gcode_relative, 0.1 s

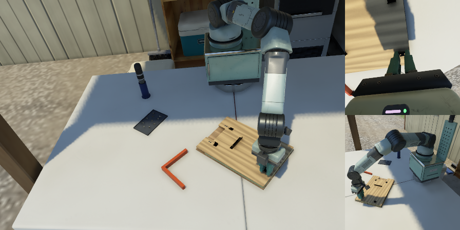R 598 84 809, 0 0 -100, 61 79 0, 16. Camera 1205 -51 1654, -72 -19 -67, -10 98 -16

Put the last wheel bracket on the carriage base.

G91 G1 X-0.3 Y1.0 Z-4.0 A0.0 B0.0 C0.0 S12.9
